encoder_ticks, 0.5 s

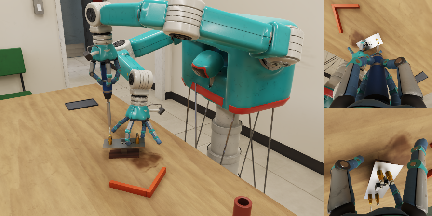R joints 72 23 -78 100 61 -77 52, 407 8 811, 17 14 -98, 75 62 22, 85, tips 0 -49 123, 92 0 112, 0 50 123, -96 0 108. L joints 108 19 -84 63 -69 87 64, 491 -23 1026, -2 -1 -100, 100 -1 -2, 22, tips 0 15 120, 18 0 121, 0 -20 122, -17 0 122. Torso joints 420. Base. Camera 712 886 1315, -39 -84 -38, -91 42 1
2865,2310,1157,3180,2747,1174,2644,85,0,-49,123,92,0,112,0,50,123,-96,0,108,3281,2264,1087,2764,1261,3042,2778,22,0,15,120,18,0,121,0,-20,122,-17,0,122,420,0,0,2048

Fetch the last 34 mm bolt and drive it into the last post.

2864,2311,1157,3182,2746,1175,2645,86,0,-49,123,96,0,108,0,50,123,-96,0,108,3276,2263,1084,2768,1257,3036,2780,7,0,-11,101,-20,6,87,-1,15,96,22,6,86,421,0,0,2048
